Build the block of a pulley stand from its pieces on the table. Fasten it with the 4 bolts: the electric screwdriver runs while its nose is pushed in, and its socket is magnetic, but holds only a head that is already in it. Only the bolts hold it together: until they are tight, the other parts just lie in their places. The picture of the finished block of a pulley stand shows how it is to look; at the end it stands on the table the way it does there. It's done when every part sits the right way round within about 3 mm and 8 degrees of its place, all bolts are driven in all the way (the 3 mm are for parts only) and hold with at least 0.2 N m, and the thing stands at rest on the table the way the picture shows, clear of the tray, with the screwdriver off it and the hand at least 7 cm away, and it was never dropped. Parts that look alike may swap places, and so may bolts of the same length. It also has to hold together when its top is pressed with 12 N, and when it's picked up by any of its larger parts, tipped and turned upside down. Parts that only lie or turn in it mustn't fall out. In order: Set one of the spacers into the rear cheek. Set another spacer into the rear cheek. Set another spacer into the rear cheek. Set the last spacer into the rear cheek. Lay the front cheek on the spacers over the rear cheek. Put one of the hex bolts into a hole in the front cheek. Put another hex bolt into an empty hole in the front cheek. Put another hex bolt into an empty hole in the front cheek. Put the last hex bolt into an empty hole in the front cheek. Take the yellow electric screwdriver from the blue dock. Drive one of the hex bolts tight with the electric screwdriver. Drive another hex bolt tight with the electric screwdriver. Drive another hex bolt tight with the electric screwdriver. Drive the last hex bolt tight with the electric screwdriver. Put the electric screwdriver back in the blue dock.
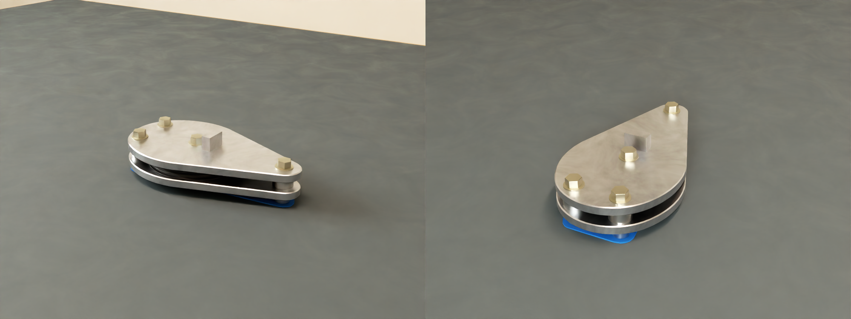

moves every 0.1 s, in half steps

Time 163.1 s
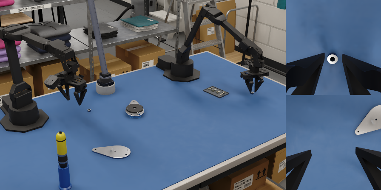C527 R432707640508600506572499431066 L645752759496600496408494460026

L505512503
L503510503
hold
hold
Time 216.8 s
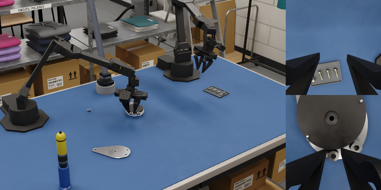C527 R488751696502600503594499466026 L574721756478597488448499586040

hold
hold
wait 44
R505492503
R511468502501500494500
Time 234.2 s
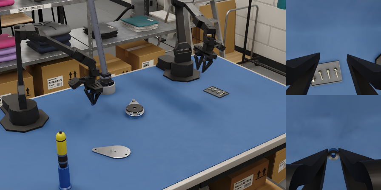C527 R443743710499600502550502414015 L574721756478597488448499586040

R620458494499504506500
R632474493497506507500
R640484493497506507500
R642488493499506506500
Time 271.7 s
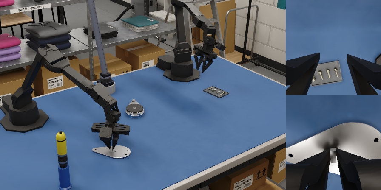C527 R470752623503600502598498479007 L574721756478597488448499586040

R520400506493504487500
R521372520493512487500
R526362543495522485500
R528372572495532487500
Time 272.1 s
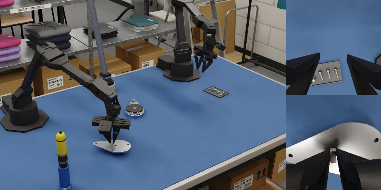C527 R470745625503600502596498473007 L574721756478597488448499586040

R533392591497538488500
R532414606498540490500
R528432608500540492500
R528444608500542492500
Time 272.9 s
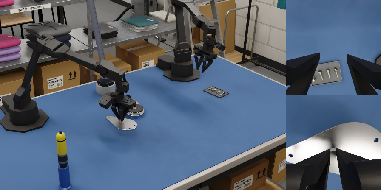C527 R478736654503600503574500433007 L574721756478597488448499586040

R531478602502542498500
R531484602502542500500
R533488601502542500500
R533494603502542500500
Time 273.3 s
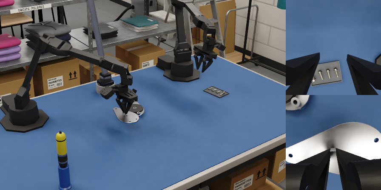C527 R482736672502600503553502415007 L574721756478597488448499586040

R534490607502544500500
R533488611502544498500
R534486615502542498500
R534486617502542498500
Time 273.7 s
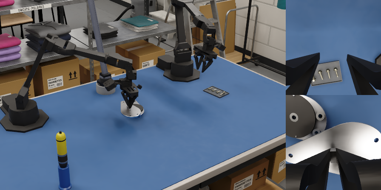C527 R486737688501600503529503404007 L574721756478597488448499586040

R537488619502540498500
R535490619502538498500
R532500606502532498500
R525514585502524498500
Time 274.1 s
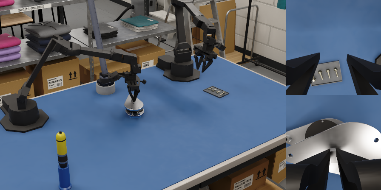C527 R491738706501600503507503400007 L574721756478597488448499586040

R520518555501516496500
R515514531
R516502517501504494500
hold
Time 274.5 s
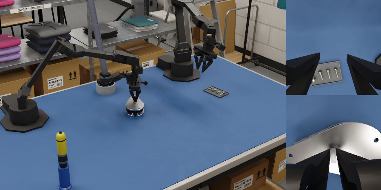C527 R492743712500600503500503400007 L574721756478597488448499586040

hold
hold
hold
hold
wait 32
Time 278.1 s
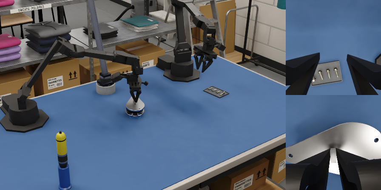C527 R492743712500600503500503400007 L574721756478597488448499586040

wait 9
R506488501
R502496500501502496500
R500502498502502498500
R499502496
R502500498
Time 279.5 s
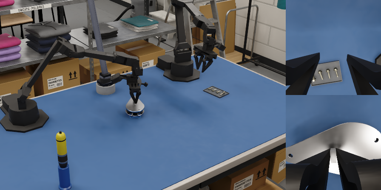C527 R492745712500600503499503400007 L574721756478597488448499586040

R502498498
R503498497
hold
R503496497
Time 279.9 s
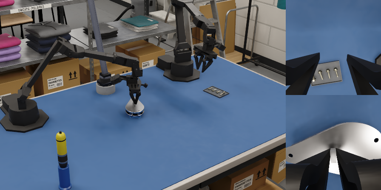C527 R492746712500600503499503400007 L574721756478597488448499586040

R504498499
R504498499
R504498499
hold
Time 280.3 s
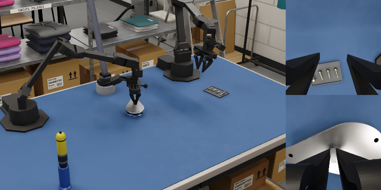C527 R492747712501600503499503400007 L574721756478597488448499586040

hold
hold
hold
hold
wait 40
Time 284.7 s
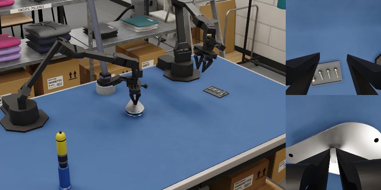C527 R492747712501600504499504400007 L574721756478597488448499586040

R504494499500500498519
hold
hold
hold
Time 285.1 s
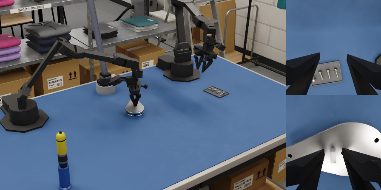C527 R492747712500600503499503400026 L574721756478597488448499586040

hold
hold
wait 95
R504482501501500496500 L502494498
R506458501502500491500 L513502495498500498500
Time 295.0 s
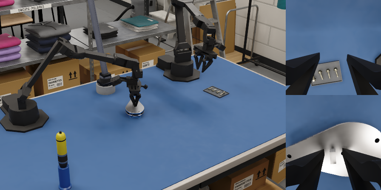C527 R492747712500600503499503400026 L574721756478597488448499586040

R508428500503500487500 L527512494500498498500
R507408496503496487500 L538522494509494494500
R504390489503492487500 L544528494520488489500
R491386467505484487500 L546530496527482484500
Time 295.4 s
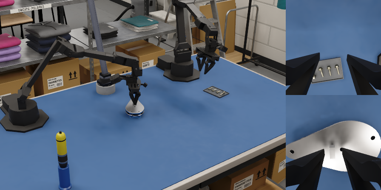C527 R491744712500600503501503400026 L578724756481598492446497584040

R475392442505480487500 L546530496533480480486
R457408415506474488500 L545532498534482476500
R443426400506470488514 L542532497533482474500
R437436391506466488500 L542534497532484470500
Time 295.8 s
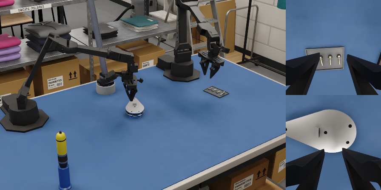C527 R487736703500600505513505401026 L584729757490599506437489577040

R434440386507464486500 L542536497530484469500
R433442384507464484500 L543540499529486465500
R433444384506462482500 L541544499527486463500
R435446383506462482500 L537550500525490464500
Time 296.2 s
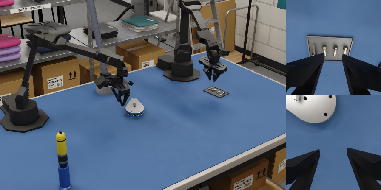C527 R475732684501600510537509408040 L591736758507597525427488567026

R435448383504460481500 L533554501523492464500
R433450384504462481500 L527554500517494467500
R431452384502462479500 L520550500512496473500
R431452384502464479500 L513544501508498482500
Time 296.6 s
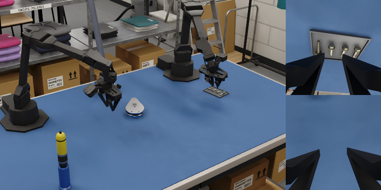C527 R466729668504599514556509418040 L595744758521591535422494562026

R431452384500464480500 L506536501
R429452385498466480500 L502524502
R427452385498468480500
R429450385496472480500
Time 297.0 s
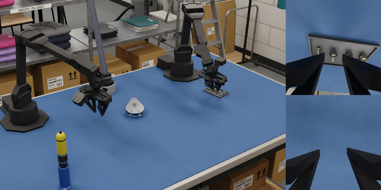C527 R454725648509598516575504434040 L596749758526589538421497562026

R436450389494478481500
R451464410495486487500
R469476433498492492500
R487482458
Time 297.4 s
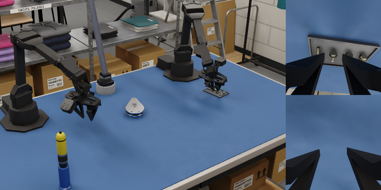C527 R445723633512598517582500443040 L596749758526589538421497562026

hold
R502492489
hold
hold
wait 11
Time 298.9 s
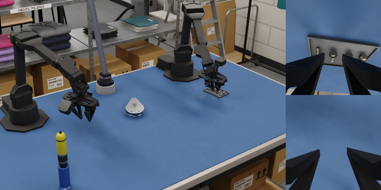C527 R444722631512598517582500443040 L596750758526589538421496562026

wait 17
L502500498
hold
hold
hold
hold
hold
hold
hold
hold
hold
hold
hold
hold
hold
hold
hold
L502500498500502498493
L502504500
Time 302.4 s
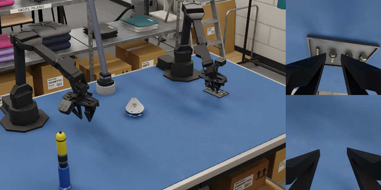C527 R444722631512598517582500443040 L596750758526589538421496562022

L502512500
L502516502
L500518502500502500500
L502516502
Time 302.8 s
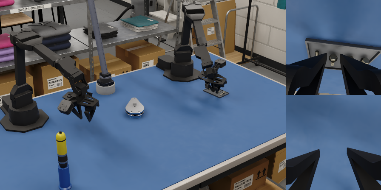C527 R444722631512598517582500443040 L596752758526589538422497562019

L502516502500502498500
L502516500
L502512500
hold
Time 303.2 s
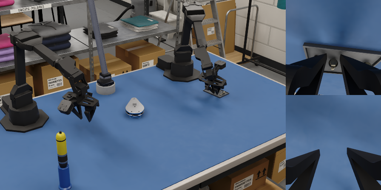C527 R444722631512598517582500443040 L596754758527589538422497563019

L502504500
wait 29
L500504500500500500480
hold
hold
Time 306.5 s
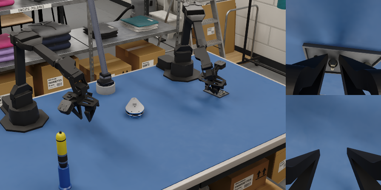C527 R444722631512598517582500443040 L596754759527588538423497563012

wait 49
L502500498
L503482493496500499500
L501456487491502498500
L492426483490504502500
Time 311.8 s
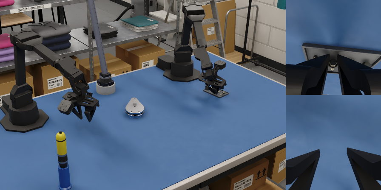C527 R444722631512598517582500443040 L596754759527588538423496563010

L480398474485506507500
L454384461484508518500
L428386451483510524500
L403400442483514533500
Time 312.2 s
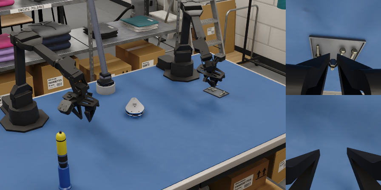C527 R444722631512598517582500443040 L592743756522591535425493566010

L386420437484516536500
L379440435482516541500
L378456433483516543500
L381466434481518543500
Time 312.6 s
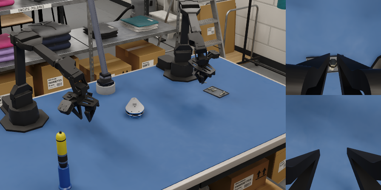C527 R444722631512598517582500443040 L573733747503596528434481573010

L384476438481518543500
L387482441483518543500
L389484443481516541500
L393482442479516542500
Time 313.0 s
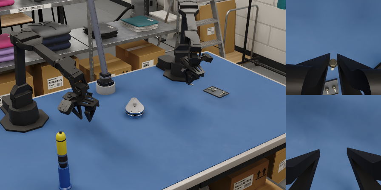C527 R444722631512598517582500443040 L555731738483596521447473580010

L395480441476516540500
L397478443474516541500
L399478443474516541500
L401478444472514541500
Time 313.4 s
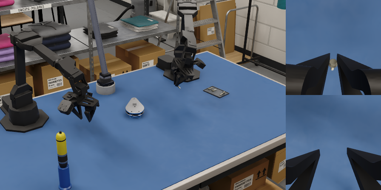C527 R444722631512598517582500443040 L540728731464592513460472587010

L401478444472514541500
L401476444472512539500
L399476443472512539500
L395478441470512540500
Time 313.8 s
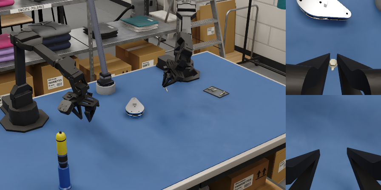C527 R444722631512598517582500443040 L525726723446584504472477593010

L392478440470512540500
L390480437470510540500
L387484435470508540500
L385494433471506537500
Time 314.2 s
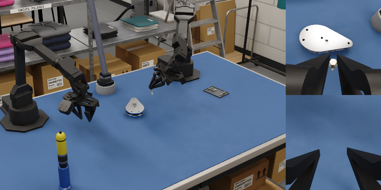C527 R444722631512598517582500443040 L509725715430571497482487598010

L390504437472504533500
L411522448479502525500
L436536463486502520500
L462536478490500512500
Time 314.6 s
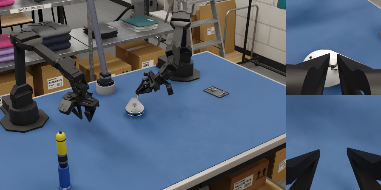C527 R444722631512598517582500443040 L494729708420559492486495599010

L480528486
L490512490
hold
hold
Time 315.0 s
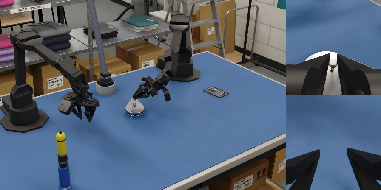C527 R444722631512598517582500443040 L492733706418557490486497599010

hold
hold
hold
hold
hold
hold
hold
hold
hold
hold
hold
hold
hold
hold
hold
hold
hold
hold
hold
hold
L498494498
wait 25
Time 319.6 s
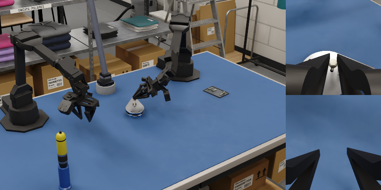C527 R444722631512598517582500443040 L492734706418557491486497599010

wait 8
L497494497
L501498496
L503502495
L503502495
L503500495
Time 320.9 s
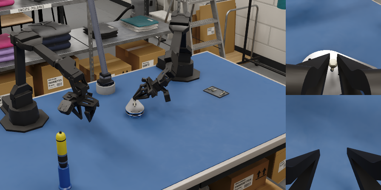C527 R444722631512598517582500443040 L492735706418557491487497599010

L501500496
L502500498
L502500498
hold
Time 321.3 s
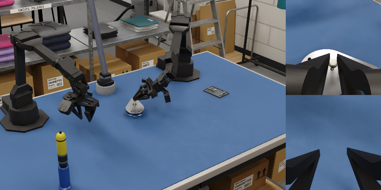C527 R444722631512598517582500443040 L493735706418557491487497599010

hold
L501496496
L499494494
L498494492
L496492491
L494494491
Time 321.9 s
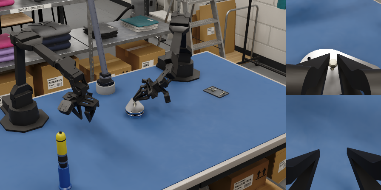C527 R444722631512598517582500443040 L493736706418557491486497599010

L493496495
L495496497
L498496498
L500496498
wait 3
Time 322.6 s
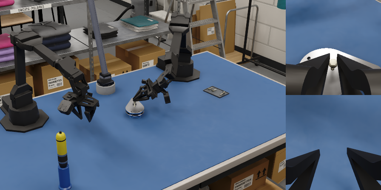C527 R444722631512598517582500443040 L492737706418557491487497599010

hold
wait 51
L499492496
L499496496
L499500496
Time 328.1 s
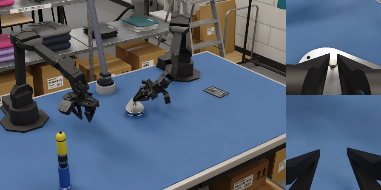C527 R444722631512598518582500443040 L493737706418557491487497599010

L499502496
L499504496
hold
hold
